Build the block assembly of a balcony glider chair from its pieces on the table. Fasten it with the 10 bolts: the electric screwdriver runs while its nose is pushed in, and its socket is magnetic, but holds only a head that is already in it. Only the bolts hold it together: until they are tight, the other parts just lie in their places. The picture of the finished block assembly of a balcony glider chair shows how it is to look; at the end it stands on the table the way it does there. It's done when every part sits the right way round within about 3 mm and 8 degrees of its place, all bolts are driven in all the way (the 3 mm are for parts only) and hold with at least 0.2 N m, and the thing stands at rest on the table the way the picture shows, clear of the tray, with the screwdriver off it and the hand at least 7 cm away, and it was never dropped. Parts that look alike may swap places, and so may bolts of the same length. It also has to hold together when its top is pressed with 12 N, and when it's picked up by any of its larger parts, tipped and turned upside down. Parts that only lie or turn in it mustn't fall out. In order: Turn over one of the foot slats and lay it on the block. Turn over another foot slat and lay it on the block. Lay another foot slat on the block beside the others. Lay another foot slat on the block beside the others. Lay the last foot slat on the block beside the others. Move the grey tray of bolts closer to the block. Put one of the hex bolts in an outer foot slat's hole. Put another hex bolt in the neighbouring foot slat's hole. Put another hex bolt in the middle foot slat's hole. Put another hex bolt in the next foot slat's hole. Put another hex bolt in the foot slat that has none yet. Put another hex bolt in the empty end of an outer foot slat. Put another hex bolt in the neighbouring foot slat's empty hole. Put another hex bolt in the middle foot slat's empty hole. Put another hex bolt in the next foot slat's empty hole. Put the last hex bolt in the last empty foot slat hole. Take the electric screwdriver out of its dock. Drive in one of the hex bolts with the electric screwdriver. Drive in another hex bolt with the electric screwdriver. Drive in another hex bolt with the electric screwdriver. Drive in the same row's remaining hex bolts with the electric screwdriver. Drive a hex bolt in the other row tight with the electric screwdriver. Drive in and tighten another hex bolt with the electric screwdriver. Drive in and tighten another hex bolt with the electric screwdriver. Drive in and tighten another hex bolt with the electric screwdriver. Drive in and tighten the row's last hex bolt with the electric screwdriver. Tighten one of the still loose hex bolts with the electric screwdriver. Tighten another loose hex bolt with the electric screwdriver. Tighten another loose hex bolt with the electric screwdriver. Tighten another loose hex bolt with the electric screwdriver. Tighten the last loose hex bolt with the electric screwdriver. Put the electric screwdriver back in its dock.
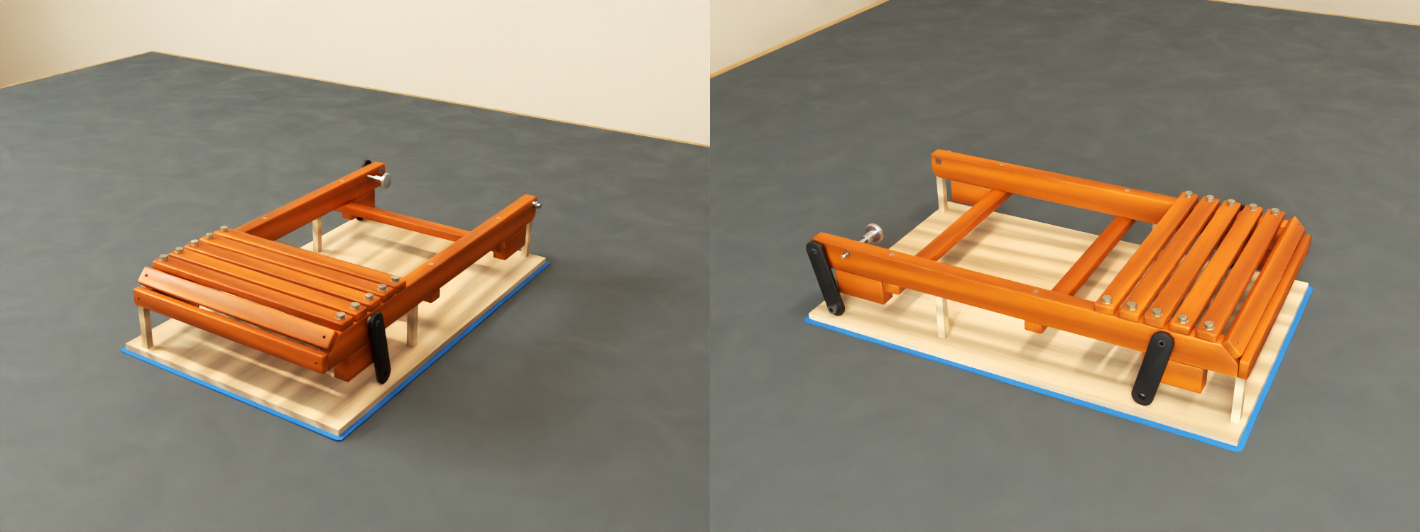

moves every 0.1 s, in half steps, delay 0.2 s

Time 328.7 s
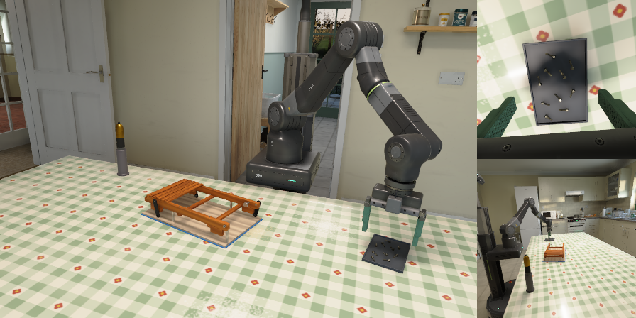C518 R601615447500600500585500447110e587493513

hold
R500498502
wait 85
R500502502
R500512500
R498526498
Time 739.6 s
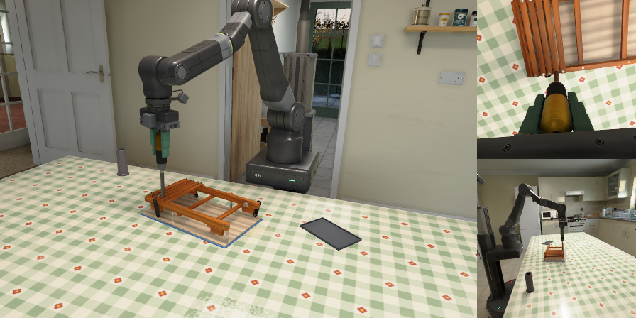C518 R447575485500600499581499441029e511474538

hold
hold
hold
hold
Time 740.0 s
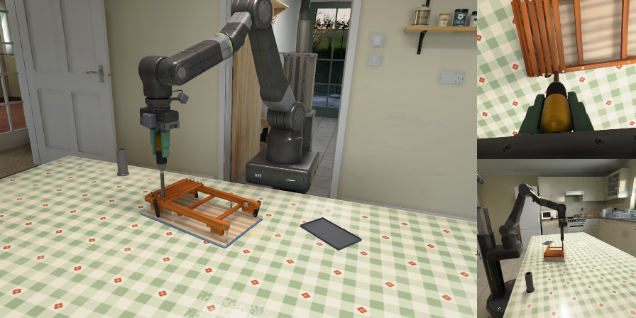C518 R447575485500600499581499441029e511474538

hold
hold
hold
hold
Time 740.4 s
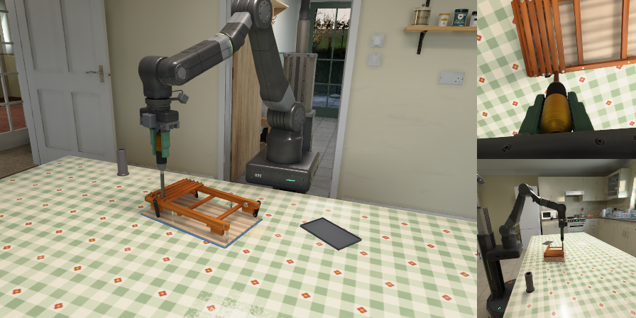C518 R447575485500600499581499441029e511474538

hold
hold
R502506502
R502508500
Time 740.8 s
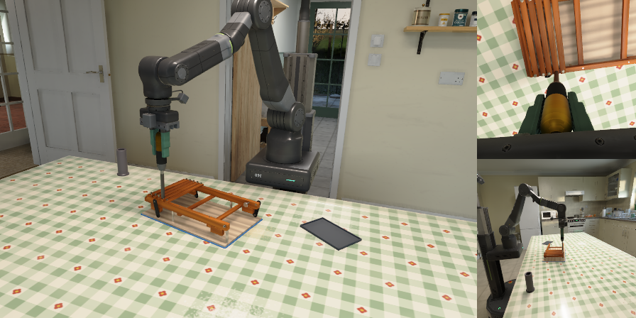C518 R447575485500600499581499441029e511474538

R502510500
hold
R502508502
hold
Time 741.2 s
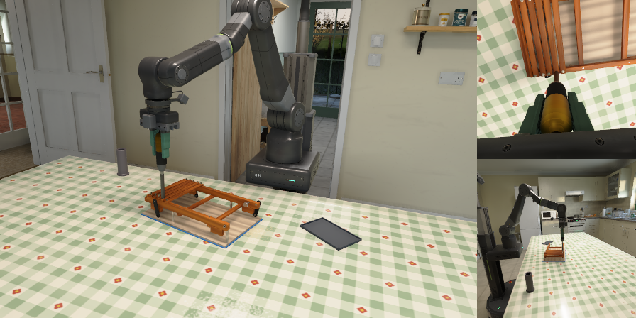C518 R447576485500600499581499441029e511475538

hold
hold
hold
hold
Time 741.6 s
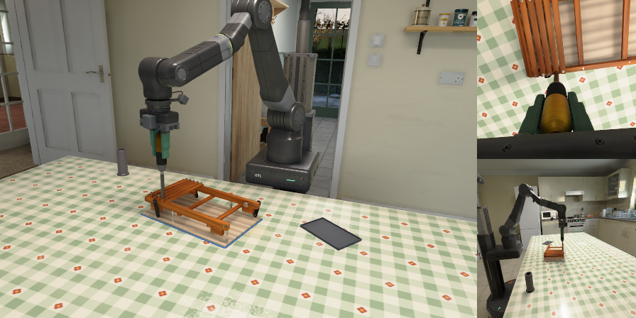C518 R447576485500600499581499441029e511475538

hold
hold
hold
hold
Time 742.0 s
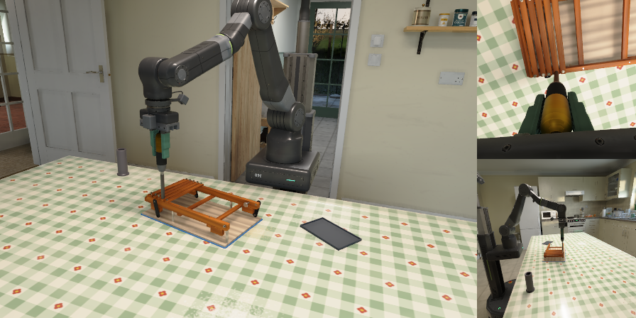C518 R447576485500600499581499441029e511475538

hold
hold
hold
hold
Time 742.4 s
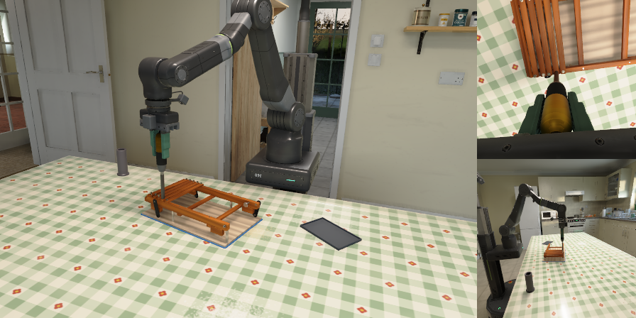C518 R447576485500600499581499441029e511475538

hold
hold
hold
hold
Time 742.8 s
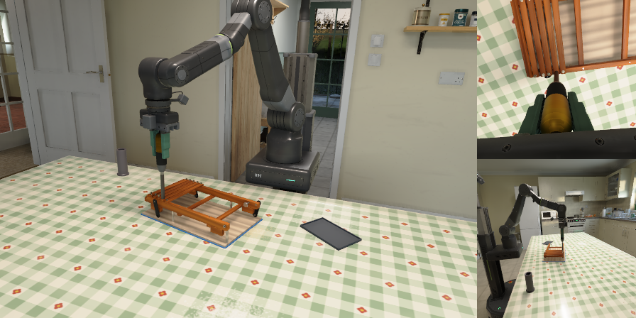C518 R447576485500600499581499441029e511475538

hold
hold
hold
hold
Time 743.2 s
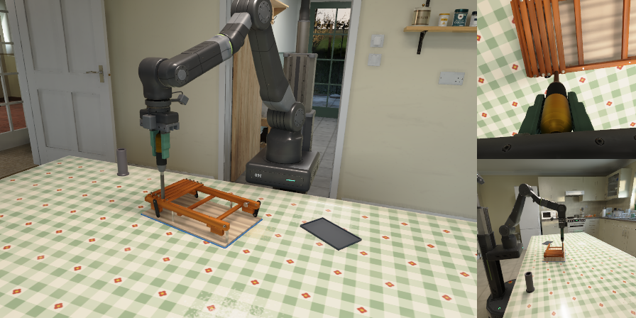C518 R447576485500600499582499442029e511475538

R502504502500502500500
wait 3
R502502502
R502494502
R502486502
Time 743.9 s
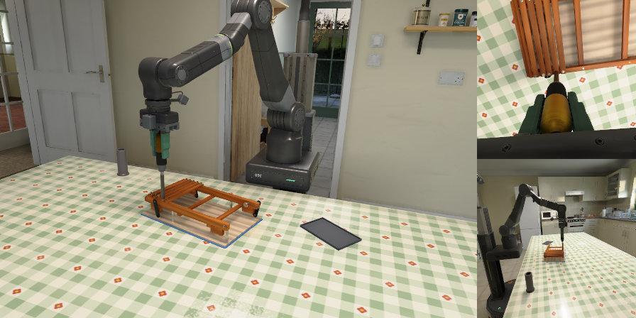C518 R447576485500600499581499441029e510475538

R500478502
R496470502
R490482503
R490494503
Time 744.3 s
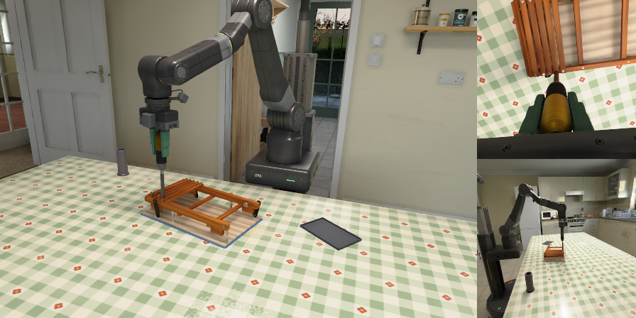C518 R446573485500600499581499441029e511474539

R494498501
hold
hold
hold
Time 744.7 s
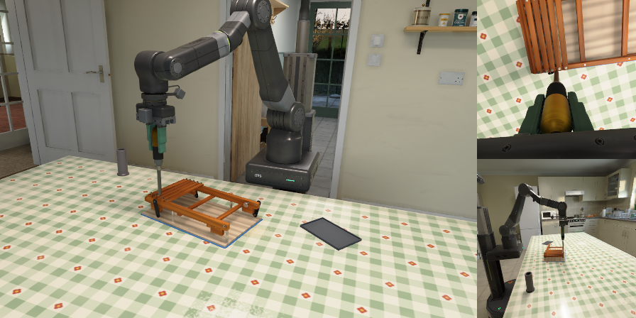C518 R444572485501600499581499441029e510474539

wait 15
R502496502500508500500
R501498506500516500500
R499498508500524500500
R497498510500530500500
